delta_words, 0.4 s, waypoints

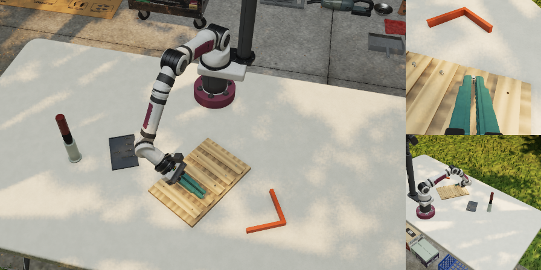R 2 1197 731, 74 59 -34, -46 6 -89, 6. Camera 1241, 1 77 63, 100 -1 0

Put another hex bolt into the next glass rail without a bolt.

R down 3 close 6
